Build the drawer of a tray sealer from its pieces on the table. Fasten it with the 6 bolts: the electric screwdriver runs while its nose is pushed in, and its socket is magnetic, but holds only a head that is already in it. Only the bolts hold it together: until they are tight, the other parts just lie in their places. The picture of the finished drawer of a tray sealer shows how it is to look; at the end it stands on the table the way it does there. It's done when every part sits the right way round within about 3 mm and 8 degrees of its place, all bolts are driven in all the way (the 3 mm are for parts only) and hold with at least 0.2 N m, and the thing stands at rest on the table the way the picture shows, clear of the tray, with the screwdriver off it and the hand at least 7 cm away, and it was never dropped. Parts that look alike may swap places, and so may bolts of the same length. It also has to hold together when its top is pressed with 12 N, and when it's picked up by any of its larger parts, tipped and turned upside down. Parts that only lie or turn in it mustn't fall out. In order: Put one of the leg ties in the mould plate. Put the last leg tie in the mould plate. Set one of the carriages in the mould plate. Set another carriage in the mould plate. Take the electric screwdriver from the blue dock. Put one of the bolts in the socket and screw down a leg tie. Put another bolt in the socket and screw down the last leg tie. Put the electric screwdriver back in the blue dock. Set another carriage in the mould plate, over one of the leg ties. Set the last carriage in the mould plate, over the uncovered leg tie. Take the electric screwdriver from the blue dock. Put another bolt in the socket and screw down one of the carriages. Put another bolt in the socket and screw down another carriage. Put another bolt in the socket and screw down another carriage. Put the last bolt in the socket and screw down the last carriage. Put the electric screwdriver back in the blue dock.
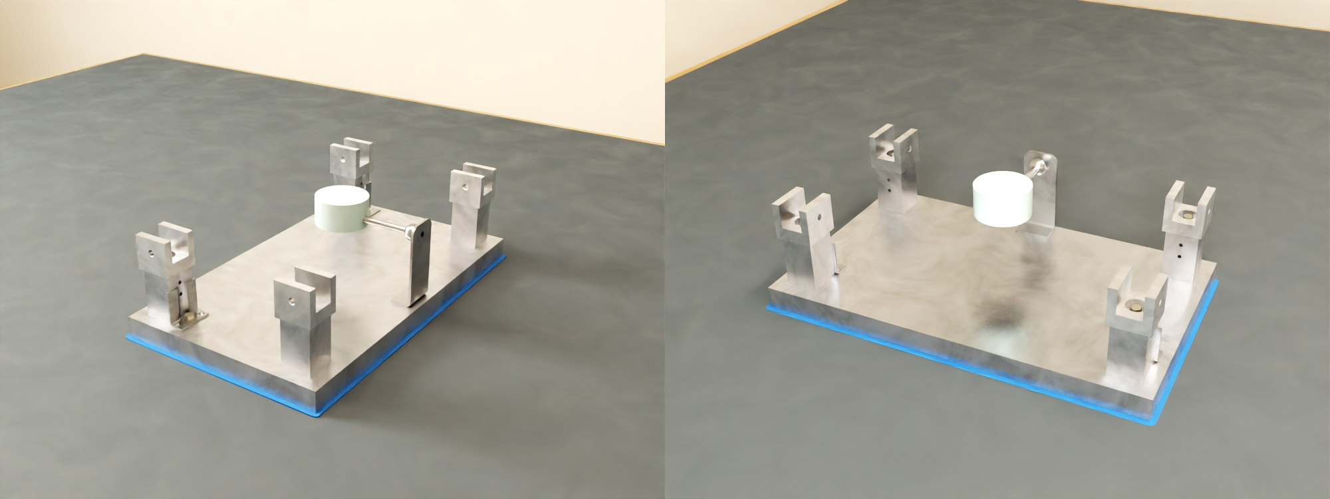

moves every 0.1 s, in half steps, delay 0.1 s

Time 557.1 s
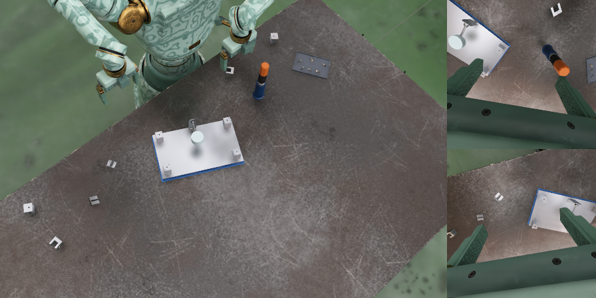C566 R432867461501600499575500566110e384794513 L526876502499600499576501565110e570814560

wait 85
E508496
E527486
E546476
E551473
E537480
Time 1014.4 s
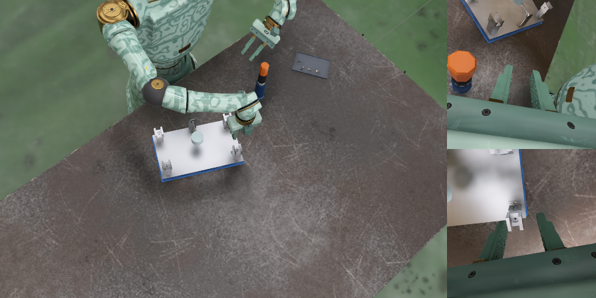C566 R533919455500600499592500539046e462859459 L539904525444565449418462543027e583892620

R533446594500464500500 L562562560568442529500
R535450598502462501500 L566562559566440524495
R529454598502462501505 L572562554564438520500
R528454597500462500503 L578560548563436519497
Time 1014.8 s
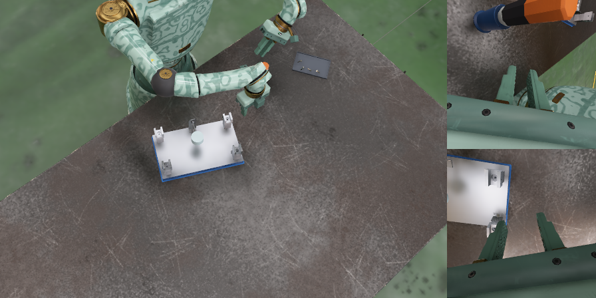C566 R541908475501600499578500563046e469852464 L553918539449576460423439482018e582886632

R531456597500462500500 L582560543561432518500
R534458599500460500500 L584558540559430514500
R534460599500460500500 L581558537558430510500
R532466595501460498500 L582558533556428508500
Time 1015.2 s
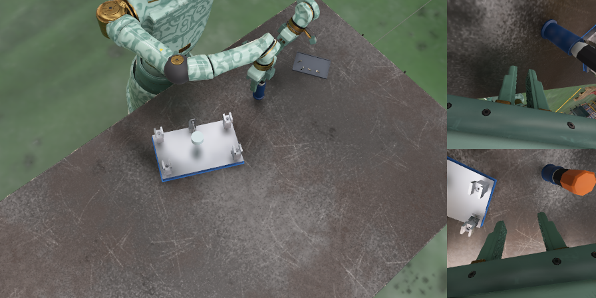C566 R548899495501600499557501582049e478847473 L570931548456585472456452424015e582883635

R530478586501464498500 L585558530553426506500
R526492575500468500504 L586556526550428503503
R517506557500476500500 L580550521543436499500
R510514537500486500500 L565540513534448497495
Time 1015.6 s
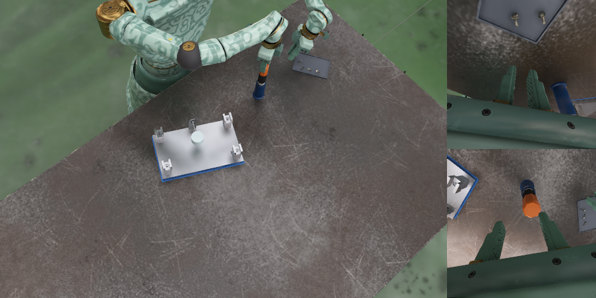C566 R554895513501600499534501594053e487845485 L588943555463591484506486401018e583885632

R504514517501494498497 L545526509524464497500
R500512506 L527514505514478499500
L510506501
R498502499500500500500 L501502498501498498500
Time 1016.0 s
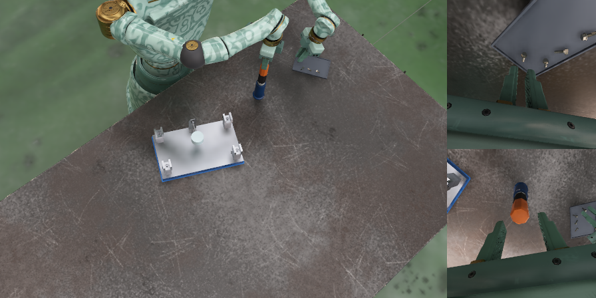C566 R555898516501600500529500596050e490847487 L597949557466593490530501404013e584887627

hold
L500498500
R499498502 L500498500
hold
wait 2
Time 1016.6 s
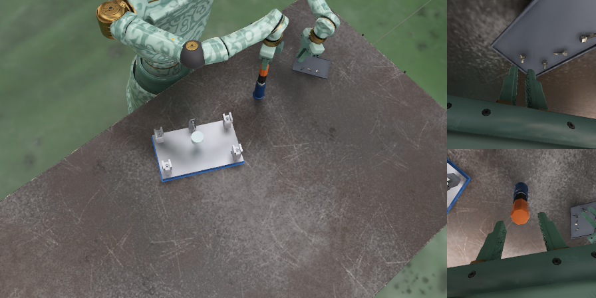C566 R555898516501600500529500596050e490847487 L597949557466594490530501404013e584887627

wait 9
R498504499
R498512499500498500500
R498524499
R500540500
R500554500
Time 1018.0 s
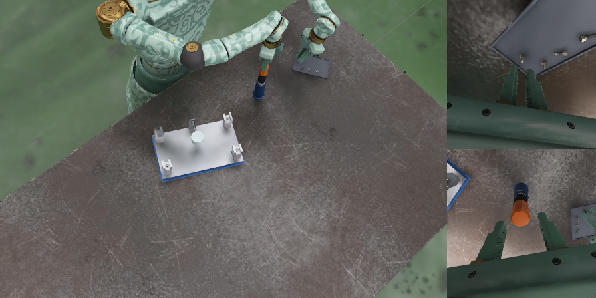C566 R555901516501600500529500596050e490849487 L597949557466594490530501404013e584887627

R497564500
R497564500
R499558502
R502544501
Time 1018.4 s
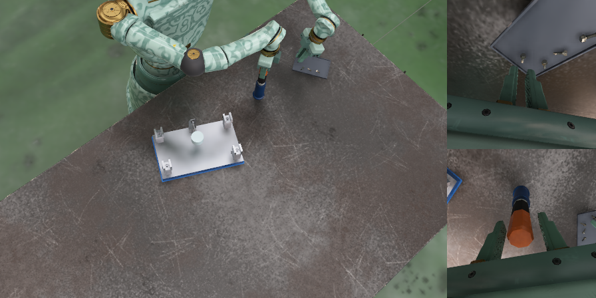C566 R555914516501600500529500596050e490857486 L597949557466594490530501404013e584887627

R500528500
R498514499
R498506499
hold
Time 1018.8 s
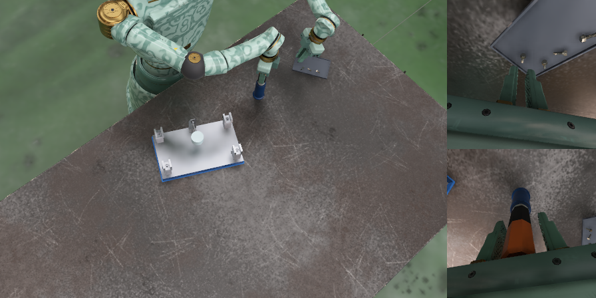C566 R555921516501600500529500596050e490862487 L597949557466594490530501404013e584887627

hold
R499498502498500499460
R499498502498500499460
R499498502500498500463
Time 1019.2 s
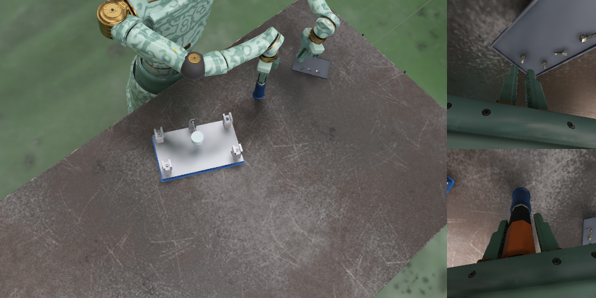C566 R555921516502600499529501596030e490862487 L597949557466594490530501404013e584887627

hold
hold
hold
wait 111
R499490502 L501498498498508496500
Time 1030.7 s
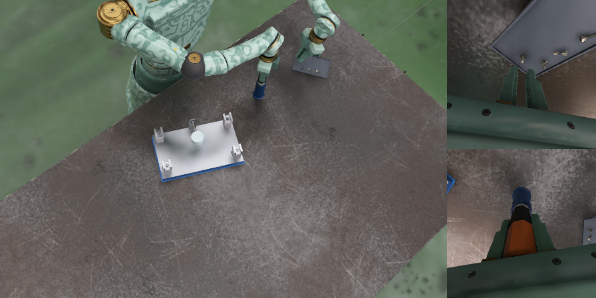C566 R555921516502600499528501596030e490862487 L597949557466594490530501404013e584887627

R497478500 L505498497496516492500
R496458499 L512498492495532485500
R496440499 L517500486494550479500
R497422497 L523500483494566474500
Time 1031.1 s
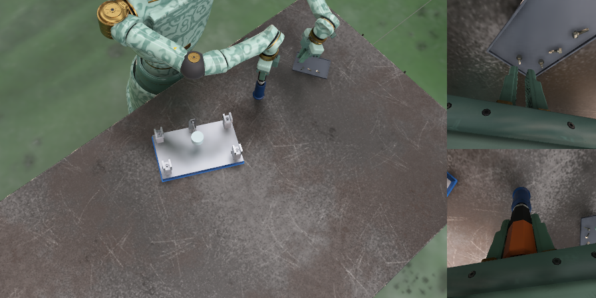C566 R555917516502600499528500596030e489859486 L598949556471595492517497402013e584886626

R500410497 L526500482495576469500
R498412499 L526500482495576469500
R499422502 L523500483498568475500
R499442502 L517500486501552480500
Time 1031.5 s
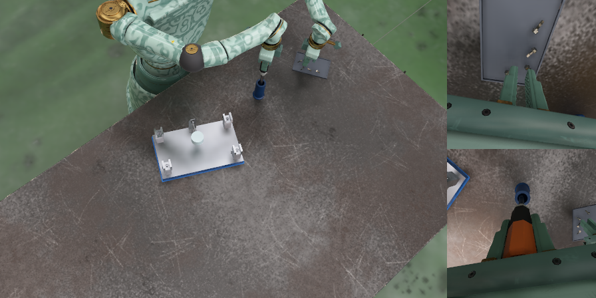C566 R555900515502600499528500596030e489848486 L604949552489599499464495407013e586884621

R499460502 L513500490502536486500
R500476500 L507500495501518493500
R500488500 L503498500500506497500
hold
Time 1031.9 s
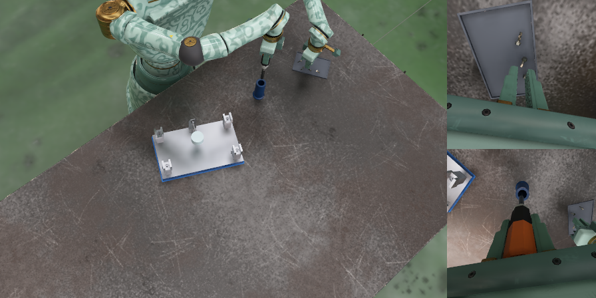C566 R555891515502600499528500596030e489842487 L608949550500600501439501421013e587883618

L499498502
hold
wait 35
L497498500499496502500
L495498503499486504500
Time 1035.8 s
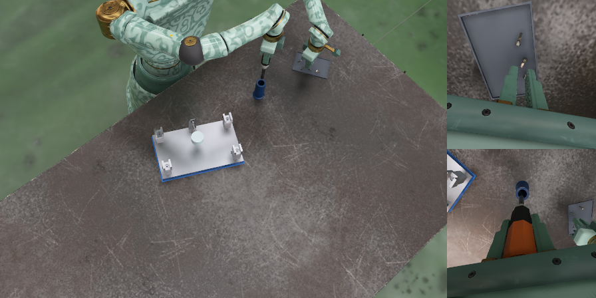C566 R555891515501600499528500596030e489842488 L608949550500600501439501421013e587883618

L491498508499470510500
L484498513499454517500e492514512
L477498515499438523500
L474498518502424528500
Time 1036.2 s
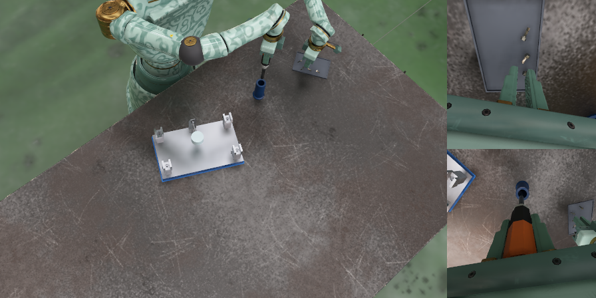C566 R555891515501600499528500596030e489842488 L606949551493600499456496410013e586885620

L474496518505422531500
L476496516507428529500
L478496513508442525500
L484496510506462518500
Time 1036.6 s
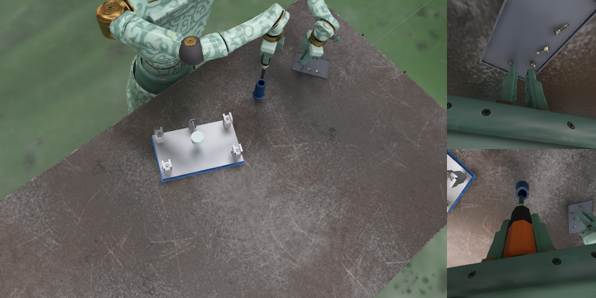C566 R555891515501600499528500596030e489842488 L600949555474596493511496401013e584887624

L490496505504478511500
L496498502502490504500
L497498500
hold
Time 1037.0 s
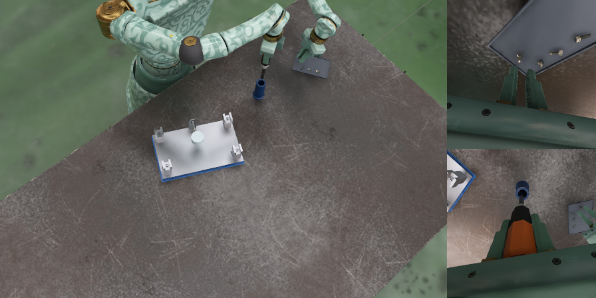C566 R555891515501600499528500596030e489842488 L597948556467594490531501405013e584888626

hold
hold
hold
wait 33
L501500498500506497500
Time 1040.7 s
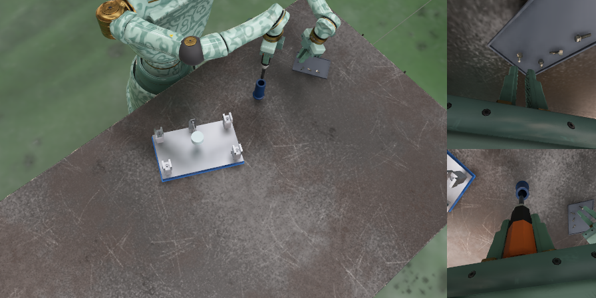C566 R555891515501600499528500596030e489842488 L597948556467594490531501405013e584888626

L504500495498516493500
L509498492495534485500
L515498489493550478500
L522500487492566472500
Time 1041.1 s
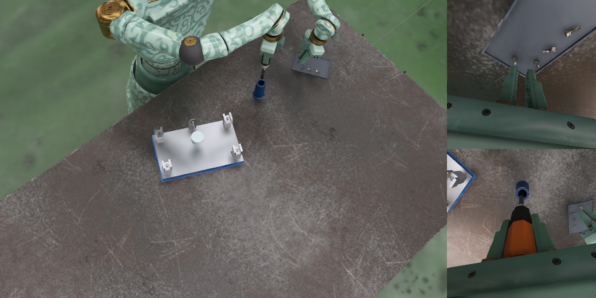C566 R555891515501600499528500596030e489842488 L599948555473596493513496401013e584887625

L526502482495576469500
L526502482496576471500
L523500485499568473500
L516500490501552480500
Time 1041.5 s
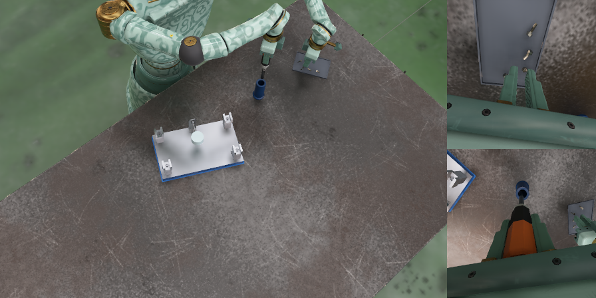C566 R555891515501600499528500596030e489842488 L605949551491600499459496409013e586885620

L511498493500536487500
L505498497501518493500
L503498500
hold
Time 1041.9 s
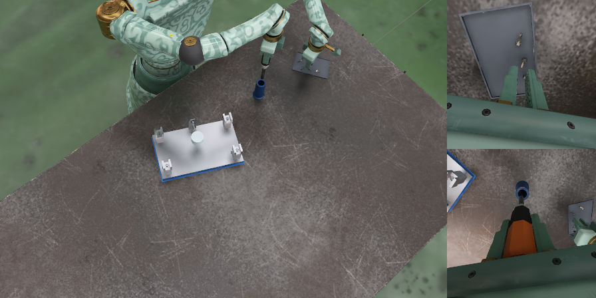C566 R555891515501600499528500596030e489842488 L608949550500600501440501420013e587884618

L499500502500500500500
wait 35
L497504500
L496510499500498500500
L494514500
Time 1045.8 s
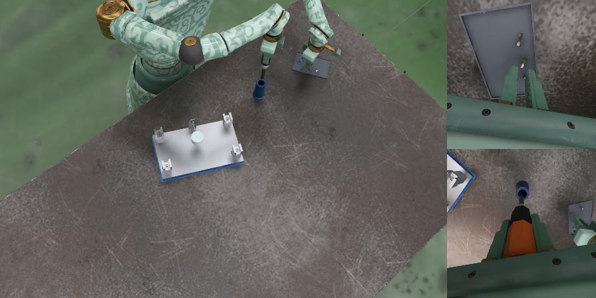C566 R555891515501600499528500596030e489842488 L608950550500600501440501420013e587884618

L496516502500498500500
L499516502
L500514500
L498510499
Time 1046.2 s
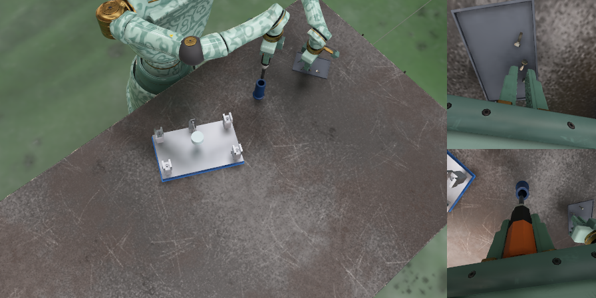C566 R555891515501600499528500596030e489842488 L607953550500600501441501419013e586886618

L498506499
L500502500
hold
L499500502
